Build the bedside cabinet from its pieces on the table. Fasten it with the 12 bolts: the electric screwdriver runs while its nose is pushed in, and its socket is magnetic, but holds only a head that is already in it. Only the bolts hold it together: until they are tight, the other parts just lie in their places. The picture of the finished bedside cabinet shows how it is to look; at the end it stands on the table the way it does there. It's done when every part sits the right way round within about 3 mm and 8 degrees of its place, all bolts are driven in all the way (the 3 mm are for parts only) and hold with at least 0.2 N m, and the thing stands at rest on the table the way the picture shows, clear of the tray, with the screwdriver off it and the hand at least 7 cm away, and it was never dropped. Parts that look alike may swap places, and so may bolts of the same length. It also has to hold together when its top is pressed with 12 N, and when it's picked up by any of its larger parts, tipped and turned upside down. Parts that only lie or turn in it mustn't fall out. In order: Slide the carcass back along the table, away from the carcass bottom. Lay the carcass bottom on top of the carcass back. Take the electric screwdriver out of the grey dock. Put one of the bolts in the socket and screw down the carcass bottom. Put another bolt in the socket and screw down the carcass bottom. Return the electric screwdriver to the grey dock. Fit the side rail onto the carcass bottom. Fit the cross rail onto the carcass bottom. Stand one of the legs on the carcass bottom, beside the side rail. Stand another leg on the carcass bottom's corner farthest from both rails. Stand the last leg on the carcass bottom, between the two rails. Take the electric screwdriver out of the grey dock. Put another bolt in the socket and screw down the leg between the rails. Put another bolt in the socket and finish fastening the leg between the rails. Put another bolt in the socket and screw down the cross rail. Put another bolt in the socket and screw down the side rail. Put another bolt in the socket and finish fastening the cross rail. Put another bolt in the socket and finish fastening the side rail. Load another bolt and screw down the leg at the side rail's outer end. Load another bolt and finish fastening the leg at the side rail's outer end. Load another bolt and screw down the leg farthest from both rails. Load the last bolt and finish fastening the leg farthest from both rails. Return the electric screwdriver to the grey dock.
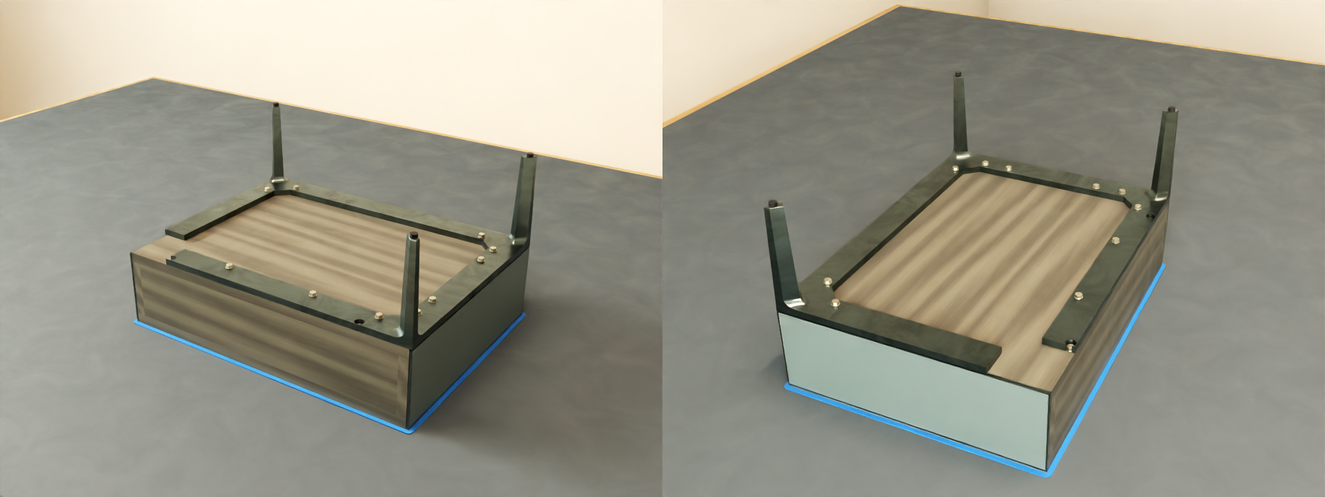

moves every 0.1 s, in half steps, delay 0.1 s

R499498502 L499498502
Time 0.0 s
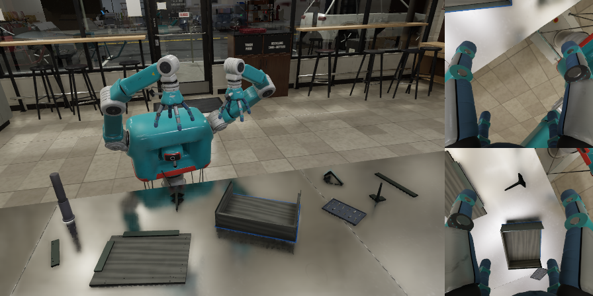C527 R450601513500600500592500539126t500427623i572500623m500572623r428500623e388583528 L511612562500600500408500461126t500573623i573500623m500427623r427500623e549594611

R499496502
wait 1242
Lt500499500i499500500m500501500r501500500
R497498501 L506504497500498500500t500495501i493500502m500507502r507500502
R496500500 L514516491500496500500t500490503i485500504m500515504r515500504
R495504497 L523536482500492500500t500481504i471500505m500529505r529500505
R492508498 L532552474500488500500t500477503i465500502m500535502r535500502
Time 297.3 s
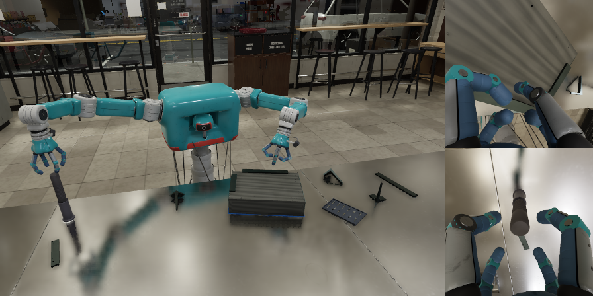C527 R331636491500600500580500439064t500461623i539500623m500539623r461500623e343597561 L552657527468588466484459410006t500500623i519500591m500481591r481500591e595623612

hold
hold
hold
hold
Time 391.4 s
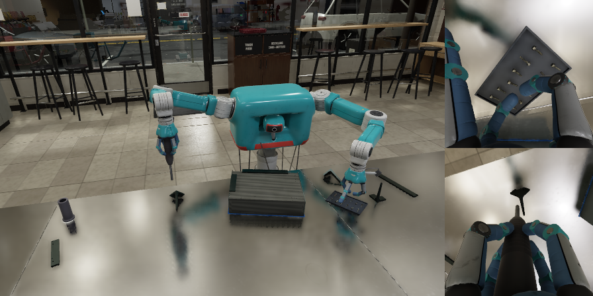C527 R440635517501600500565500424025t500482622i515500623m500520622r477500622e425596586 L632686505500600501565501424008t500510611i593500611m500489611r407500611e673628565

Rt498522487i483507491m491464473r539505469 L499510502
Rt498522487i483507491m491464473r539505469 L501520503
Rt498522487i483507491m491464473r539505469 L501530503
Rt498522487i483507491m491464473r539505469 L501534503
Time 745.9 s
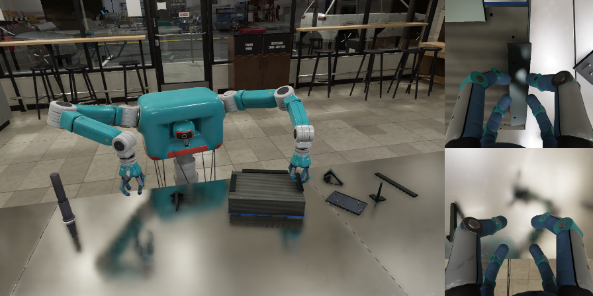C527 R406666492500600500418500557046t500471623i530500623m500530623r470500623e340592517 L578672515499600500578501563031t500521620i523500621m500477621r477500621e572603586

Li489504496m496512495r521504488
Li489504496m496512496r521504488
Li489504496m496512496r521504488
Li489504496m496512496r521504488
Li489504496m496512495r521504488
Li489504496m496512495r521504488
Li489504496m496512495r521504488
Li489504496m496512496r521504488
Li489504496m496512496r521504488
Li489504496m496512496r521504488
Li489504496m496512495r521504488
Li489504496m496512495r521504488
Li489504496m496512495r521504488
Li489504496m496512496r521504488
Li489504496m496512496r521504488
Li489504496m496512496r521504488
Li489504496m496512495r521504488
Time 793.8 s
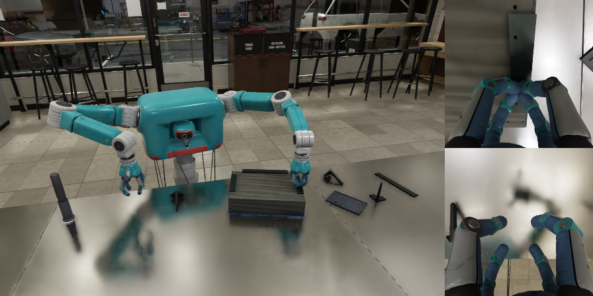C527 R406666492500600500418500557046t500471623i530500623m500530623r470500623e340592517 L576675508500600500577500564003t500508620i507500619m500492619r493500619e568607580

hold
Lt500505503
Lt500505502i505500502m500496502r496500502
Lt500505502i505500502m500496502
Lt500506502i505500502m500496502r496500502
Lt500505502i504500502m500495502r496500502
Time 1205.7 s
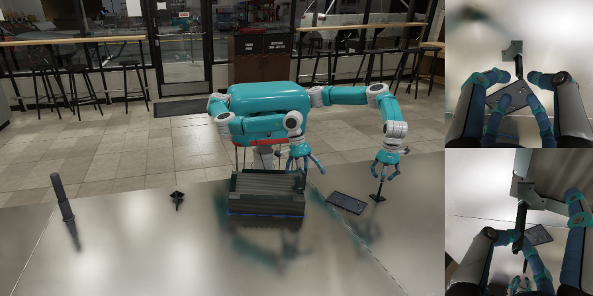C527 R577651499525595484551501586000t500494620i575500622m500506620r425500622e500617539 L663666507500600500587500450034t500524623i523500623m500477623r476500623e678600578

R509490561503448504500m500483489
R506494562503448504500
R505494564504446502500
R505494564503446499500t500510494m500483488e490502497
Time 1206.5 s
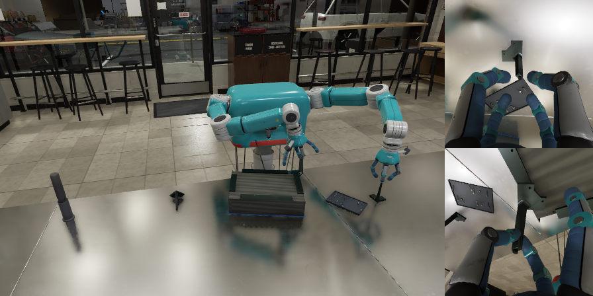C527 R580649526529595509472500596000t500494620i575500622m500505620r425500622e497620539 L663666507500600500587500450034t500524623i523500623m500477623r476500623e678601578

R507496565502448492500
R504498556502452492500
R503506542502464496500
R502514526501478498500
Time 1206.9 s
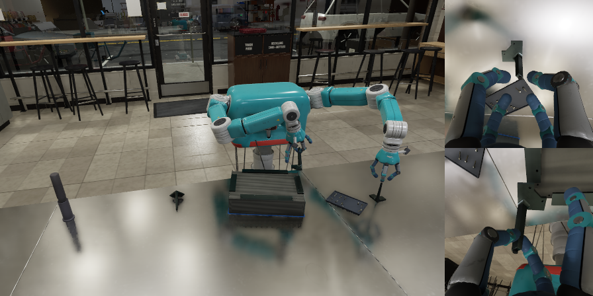C527 R581650539529594520441501581000t500494620i575500622m500505620r425500622e498623539 L663666507500600500587500450034t500524623i523500623m500477623r476500623e678601578

R501516512
R500514504
R499508502500500500500
Rm500482487
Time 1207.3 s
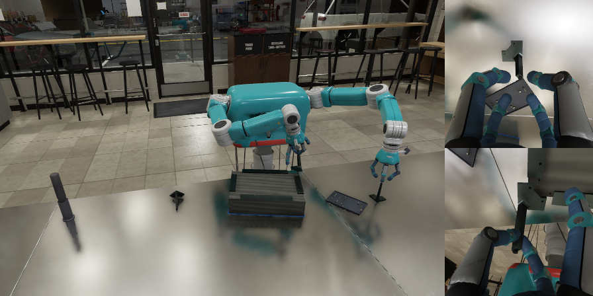C527 R582654540528593522437501578000t500494620i575500622m500505620r425500622e498626539 L663666507500600500587500450034t500524623i523500623m500477623r476500623e678601578

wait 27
Rm500482486
hold
hold
hold
hold
hold
hold
Rt500509495
hold
hold
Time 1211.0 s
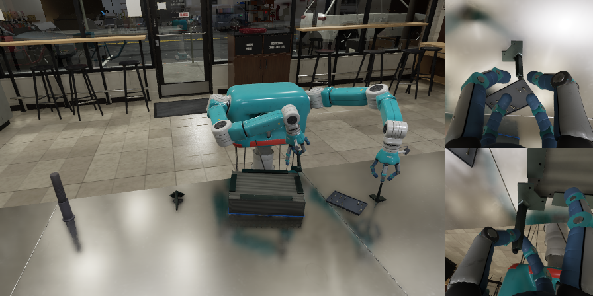C527 R582654540528593522438501578000t500494621i575500622m500505620r425500622e498626539 L663666507500600500587500450034t500524623i523500623m500477623r476500623e678601578

Rt500510494
Rm500481486
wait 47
Rm500481485
hold
hold
hold
hold
hold
hold
hold
hold
hold
hold
hold
hold
hold
hold
hold
hold
Rt500509495
hold
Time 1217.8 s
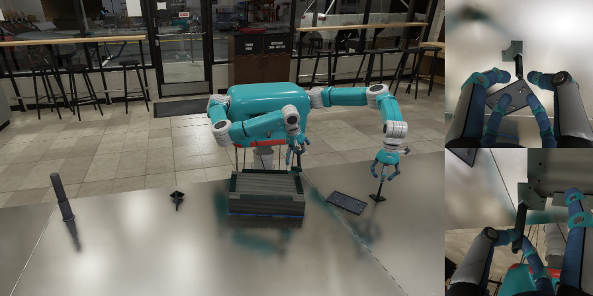C527 R582654540528593522438501578000t500494621i575500622m500505620r425500622e498626539 L663666507500600500587500450034t500524623i523500623m500477623r476500623e678601578

hold
Rt500510494
hold
hold
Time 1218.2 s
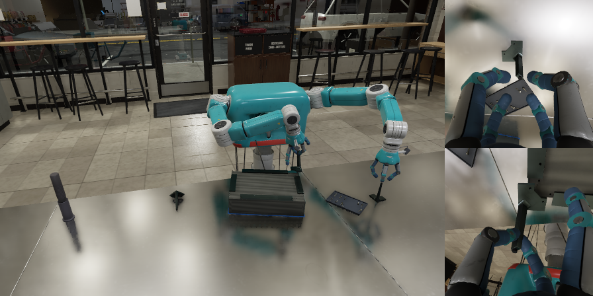C527 R582654540528593522438501578000t500493621i575500622m500505620r425500622e498626539 L663666507500600500587500450034t500524623i523500623m500477623r476500623e678601578

hold
hold
Rm500481486
hold
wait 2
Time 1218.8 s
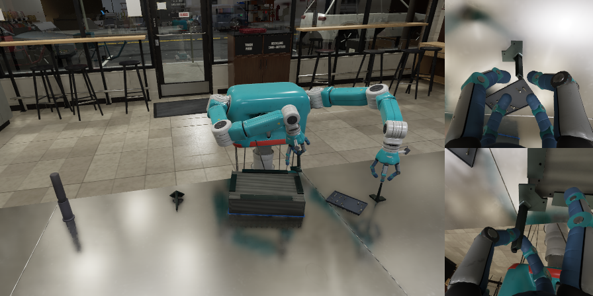C527 R582654540528593522438501578000t500493621i575500622m500505620r425500622e498626539 L663666507500600500587500450034t500524623i523500623m500477623r476500623e678601578

hold
hold
hold
hold
hold
hold
hold
hold
Rm500482486
hold
hold
hold
hold
hold
hold
hold
hold
hold
hold
hold
hold
Rt500511493
hold
hold
hold
hold
hold
hold
hold
Rm500482487
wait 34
R501498503
R501500503501500503500
R504504502501498507500
R504506502501498512500
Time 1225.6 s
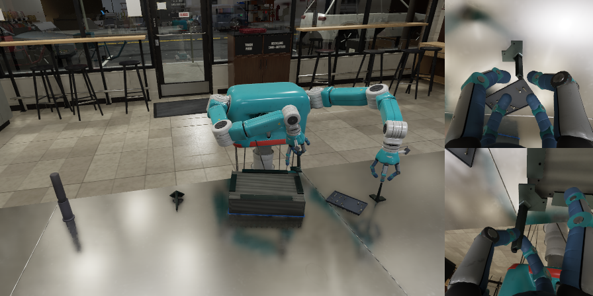C527 R582654540527594522437499578000t500493621i575500622m500505620r425500622e498626539 L663666507500600500587500450034t500524623i523500623m500477623r476500623e678601578

R504508502500498513500
R504508502501498512500
R504506502502498510500
R503502499501500507500
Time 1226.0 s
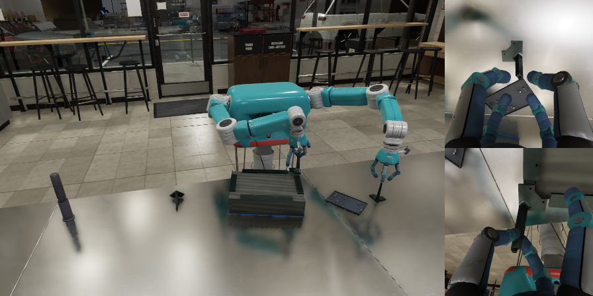C527 R583657540517596524436492577000t500493621i575500622m500505620r425500622e504624540 L663666507500600500587500450034t500524623i523500623m500477623r476500623e678601578

hold
hold
hold
hold
hold
hold
hold
hold
hold
Rm500483487
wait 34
Rm500483488
Rt500512493
hold
hold
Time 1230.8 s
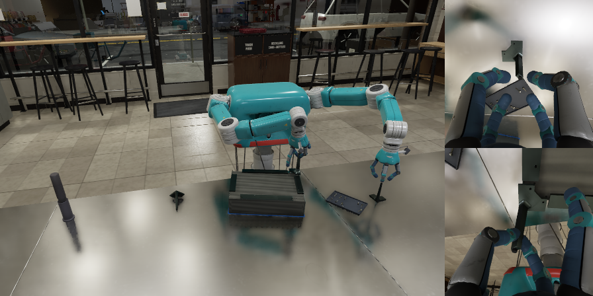C527 R583657540516596523437492577000t500494621i575500622m500505620r425500622e505623540 L663666507500600500587500450034t500524623i523500623m500477623r476500623e678601578

Rt500511493
Rm500482487
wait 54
R498498504
R495500504
R496502503
R499504502
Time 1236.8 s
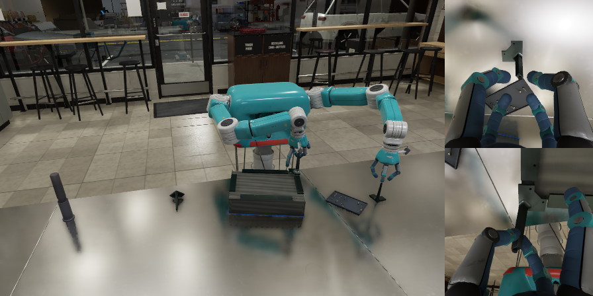C527 R582658540516596523437492577000t500494621i575500622m500505620r425500622e504624540 L663666507500600500587500450034t500524623i523500623m500477623r476500623e678601578

R499502502
R496498500
R493496496
R493496496
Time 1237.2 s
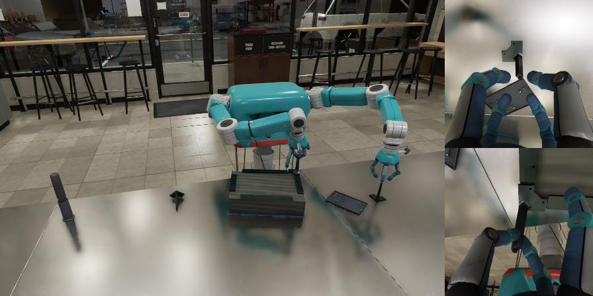C527 R581658540516596523437492577000t500494621i575500622m500505620r425500622e503624540 L663666507500600500587500450034t500524623i523500623m500477623r476500623e678601578

R496498498
R499500502
hold
R501500503
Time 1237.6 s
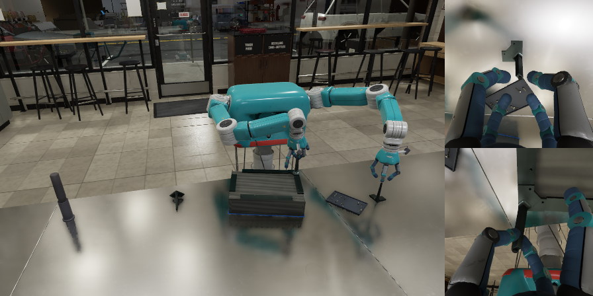C527 R581659539516596524437492577000t500494621i575500622m500505620r425500622e503625540 L663666507500600500587500450034t500524623i523500623m500477623r476500623e678601578

R501500503
R501500503
R500500500
R500500500
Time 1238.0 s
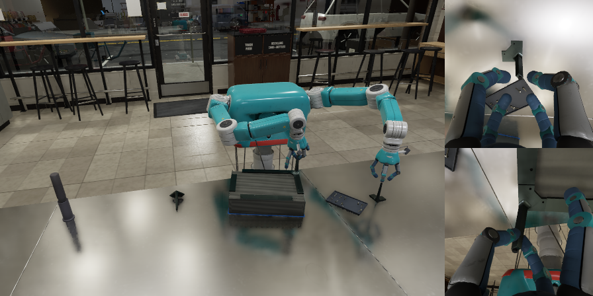C527 R581659539516596523437492577000t500494621i575500622m500505620r425500622e503625540 L663666507500600500587500450034t500524623i523500623m500477623r476500623e678601578

R499500502
R499502502t500512493m500484489
R499496502
hold
Rm500483488
hold
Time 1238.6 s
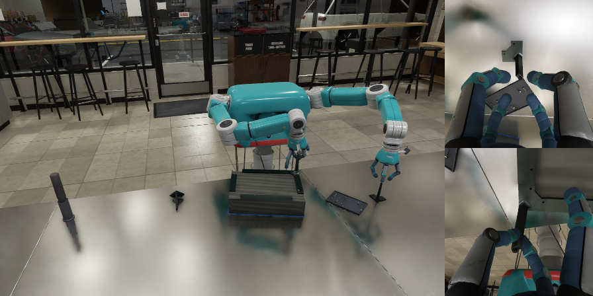C527 R581659539516596523437492577000t500495621i575500622m500505621r425500622e503625540 L663666507500600500587500450034t500524623i523500623m500477623r476500623e678601578

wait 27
Rt500511493
hold
hold
hold
hold
hold
hold
hold
hold
hold
hold
hold
hold
hold
hold
hold
hold
Rt500506496m500490493
Rt500501500m500499500
Rt500499500m500501500
Rt500497500m500503500
Rt500496500m500504500
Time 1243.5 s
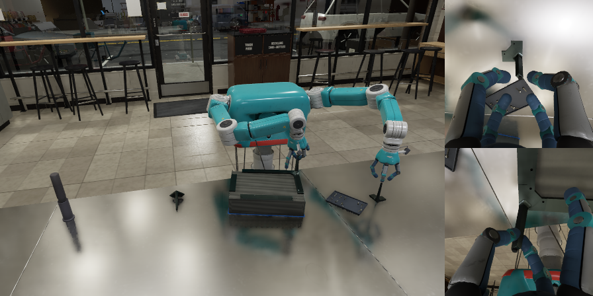C527 R581659539516596523437492577000t500493622i575500622m500506621r425500622e503625540 L663666507500600500587500450034t500524623i523500623m500477623r476500623e678601578

Rt500492500i505500498m500508500r495500498
Rt500489501i513500493m500511502r489500494
Ri514500492m500510502r488500494
Rt500494501i513500492m500507502r489500493
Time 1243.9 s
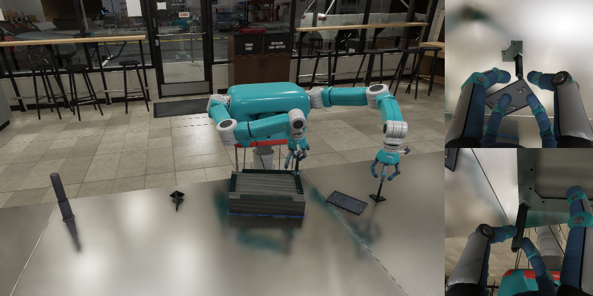C527 R581659539516596523437492577017t500484622i583500618m500515622r419500619e503625540 L663666507500600500587500450034t500524623i523500623m500477623r476500623e678601578

Ri510500493m500504501r489500492
R502496501i507500495
R502490501t500499500m500502500r493500495
R502478501i502500498
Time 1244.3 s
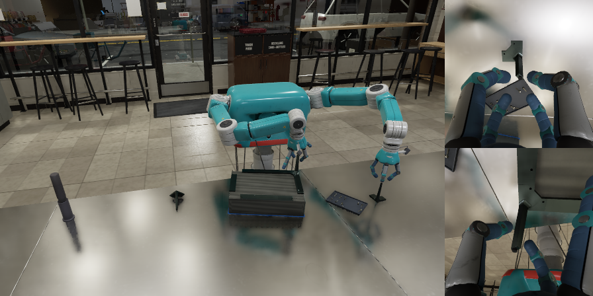C527 R581659539516596523437492577026t500480623i594500611m500519623r408500612e503625540 L663666507500600500587500450034t500524623i523500623m500477623r476500623e678601578

R499466502i502500498
R498460504t500497500m500503500
R496456503i503500497r498500498
R496460503r498500498
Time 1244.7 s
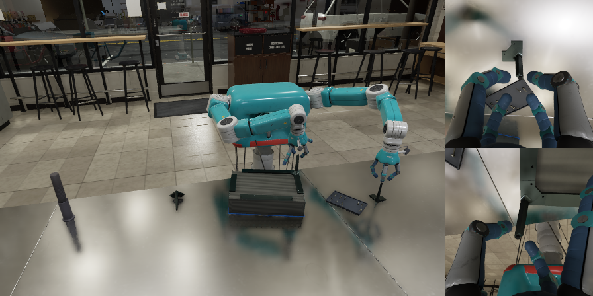C527 R581652539516596523437492577030t500478623i594500610m500522623r405500610e504620540 L663666507500600500587500450034t500524623i523500623m500477623r476500623e678601578

R498472504
R501484503m500501500
hold
hold
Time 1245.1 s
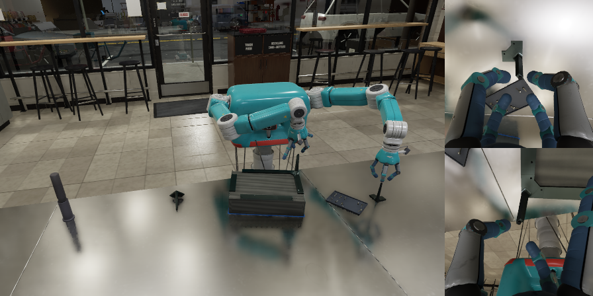C527 R581647539516596523437492577033t500477623i594500610m500523623r405500610e505618540 L663666507500600500587500450034t500524623i523500623m500477623r476500623e678601578

hold
hold
hold
R499496502
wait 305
Lt500502501i503500501m500498501r497500501
Lt500512504i520500504m500487504r480500504
Lt500529504i545500501m500472504r456500501
Lt500539501i563500488m500458500r438500488
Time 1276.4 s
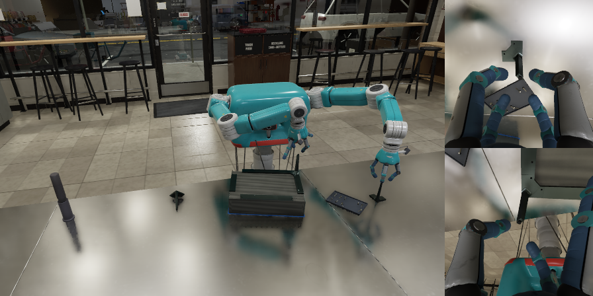C527 R581647539516596523437492577034t500477623i594500610m500524623r405500610e505618540 L663666507500600500587500450057t500536627i541500627m500465627r459500627e678601578

Lt500537496i554500483m500465497r446500483
Lt500523496m500475496
Lt500511497i515500490m500488497
Li506500495m500494498r494500495
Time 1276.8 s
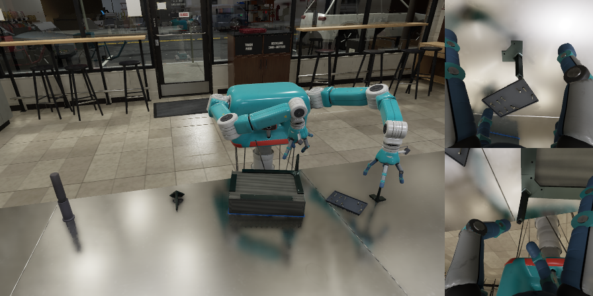C527 R581647539516596523437492577034t500477623i594500610m500524623r405500610e505618540 L663666507500600500587500450126t500572624i593500611m500429624r407500611e678601578

Li503500497r497500497
hold
Li503500498
Li502500498
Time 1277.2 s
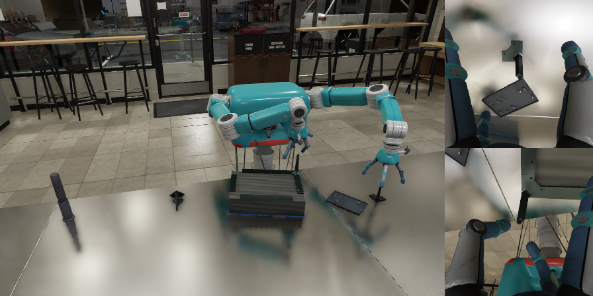C527 R581647539516596523437492577034t500477623i594500610m500524623r405500610e505618540 L663666507500600500587500450126t500573623i594500611m500427623r404500609e678601578

Li503500497
Li501500499
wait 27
L499498502t500495500m500505500
L499504502t500491500m500508501
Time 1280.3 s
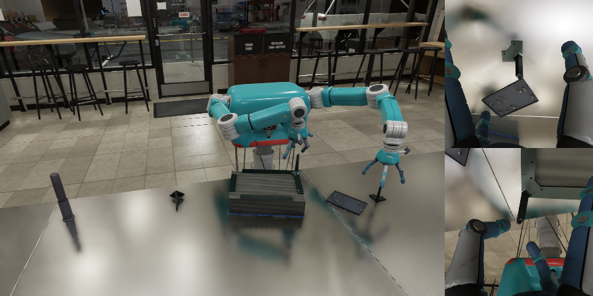C527 R581647539516596523437492577034t500477623i594500610m500524623r405500610e505618540 L663666507500600500587500450126t500573623i596500609m500427623r404500608e678601578

L502514501t500495501i499500501m500507502r501500501
L502526501t500492502i495500504m500513503r503500503
L501534503500502500500t500493501m500512502r505500504
L501532503t500490502i495500504m500516502r505500504
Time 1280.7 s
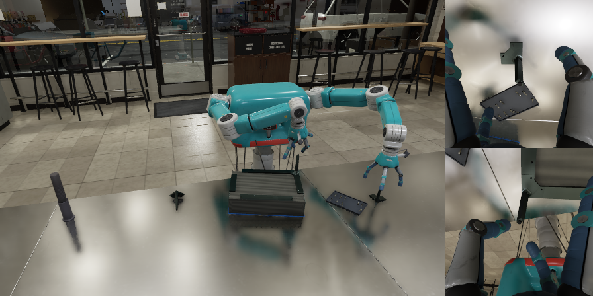C527 R581647539516596523437492577034t500477623i594500610m500524623r405500610e505618540 L663672507500600500586500449107t500562625i593500611m500441626r406500610e678604577

L501528503t500491501i495500504m500513501r505500504
L500520500t500492500i495500504m500511500r505500504
L498512499t500493499i494500504m500509499r506500504
L499504502t500493498i494500504m500508498r506500504
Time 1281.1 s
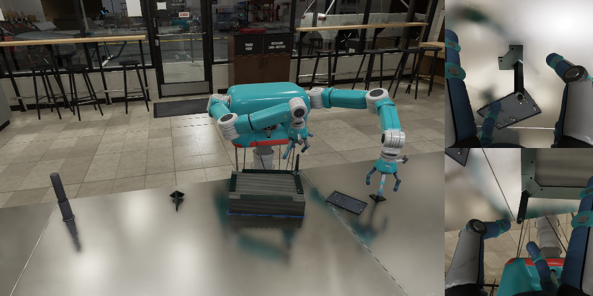C527 R581647539516596523437492577034t500477623i594500610m500524623r405500610e505618540 L663677507500600500586500449083t500551626i587500616m500455626r412500615e678607576

Lt500491498i494500504m500509497r506500504
Lt500484496i494500503m500516494r506500503
Lt500484497i495500503m500515495r506500503
L500498500t500484496m500516495r506500503
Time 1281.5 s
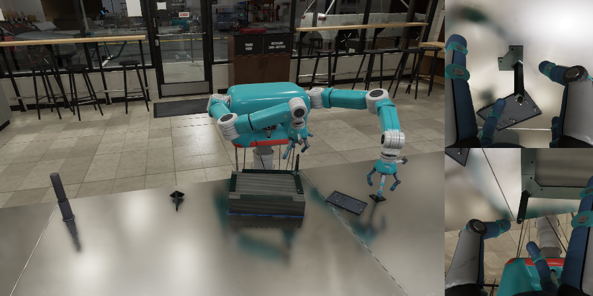C527 R581647539516596523437492577034t500477623i594500610m500524623r405500610e505618540 L663678507500600500586500449058t500539623i581500619m500467622r419500619e678607576

Lt500487498i496500502m500512497r505500503
Lt500490498i498500501m500510498r504500502
L499496502t500492499m500508499
Lt500494499i499500500m500507499r501500500
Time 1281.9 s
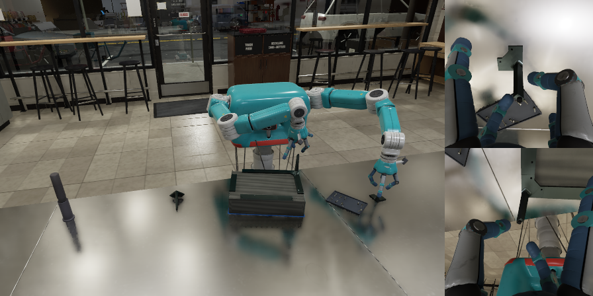C527 R581647539516596523437492577034t500477623i594500610m500524623r405500610e505618540 L663678507500600500586500449026t500522620i578500621m500482618r424500622e678607576

Lt500491497m500511496
Lt500491497i499500500m500511495
Lt500492498i499500501m500510496
Lt500494499m500507498
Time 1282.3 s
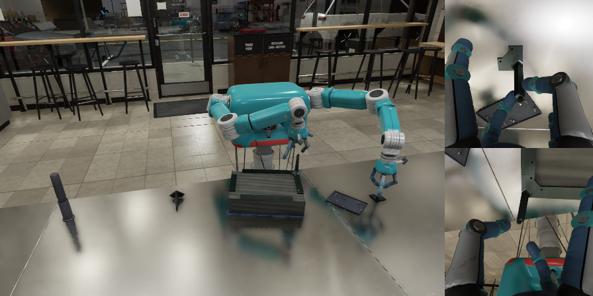C527 R581647539516596523437492577034t500477623i594500610m500524623r405500610e505618540 L663678507500600500586500449008t500513617i577500621m500492615r425500622e678607576

Lt500495499m500505499
Lt500494499i499500500m500507498
Lt500492498i500500499m500509497
Lt500491497m500510496
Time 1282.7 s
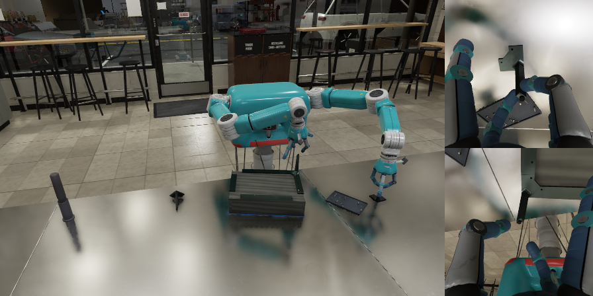C527 R581647539516596523437492577034t500477623i594500610m500524623r405500610e505618540 L663678507500600500586500449004t500511619i575500622m500494617r425500622e678607576

Lt500490496i500500499m500512494
Lt500489495m500513493
Li500500501
Lt500489494m500514492
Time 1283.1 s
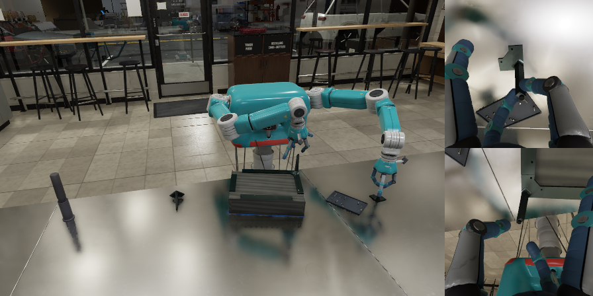C527 R581647539516596523437492577034t500477623i594500610m500524623r405500610e505618540 L663677507500600500586500449003t500510621i576500621m500494618r425500622e678606576

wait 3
Li501500499
hold
Li500500499
Li499500500
hold
L501500503
L501496503
L499488502
L497476501m500515490
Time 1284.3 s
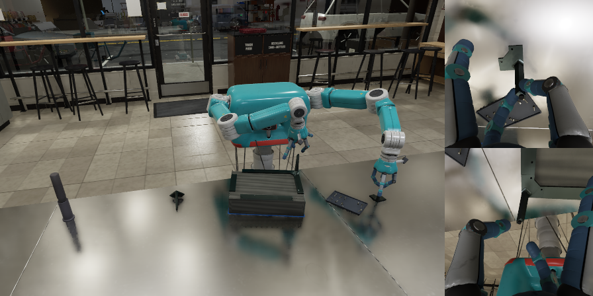C527 R581647539516596523437492577034t500477623i594500610m500524623r405500610e505618540 L663676507500600500586500449003t500510621i575500622m500494619r425500622e678606576

L497468501
L499466502t500488493
L501468503
L501476503
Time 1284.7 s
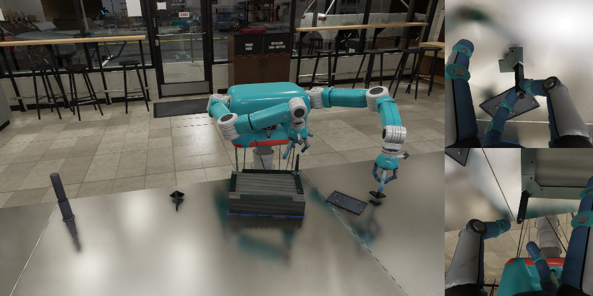C527 R581647539516596523437492577034t500477623i594500610m500524623r405500610e505618540 L663670507500600500586500449003t500510621i575500622m500494619r425500622e678603577

L499486502
hold
L499496502
hold
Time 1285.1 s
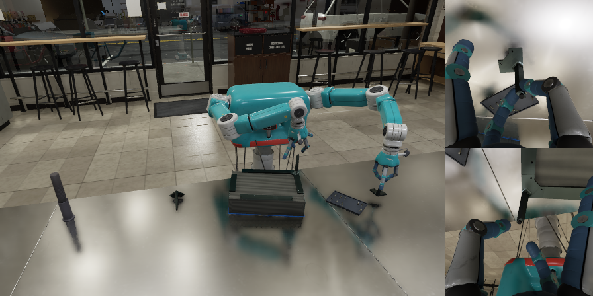C527 R581647539516596523437492577034t500477623i594500610m500524623r405500610e505618540 L663669507500600500586500449003t500510621i575500622m500494619r425500622e678603577

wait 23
Lm500514491
hold
hold
hold
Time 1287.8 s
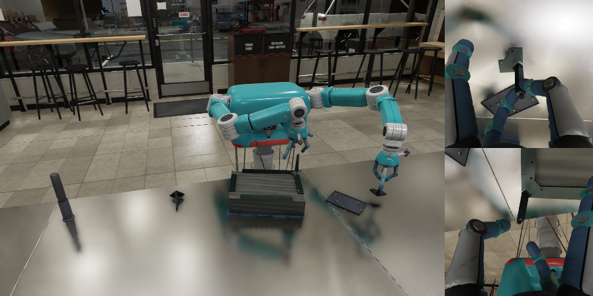C527 R581647539516596523437492577034t500477623i594500610m500524623r405500610e505618540 L663669507500600500586500449003t500510621i575500622m500494619r425500622e678603577

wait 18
Lm500515490
L497496505500504500500
R495496502 L488494510500512500500
R491494500 L475488518498524499500
R485494499 L460482529498540499500
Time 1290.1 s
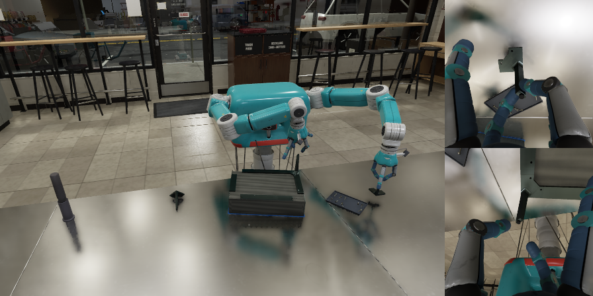C527 R580647539516596523437492577034t500477623i594500610m500524623r405500610e504618540 L661668508500600500583500444003t500510621i575500622m500494619r425500622e678602578

R477494497 L448478539497552501500
R471494496 L442474542497560501500
R464492495e466494496 L437474544498564499500
R458490494e457482496 L437474544498564499500
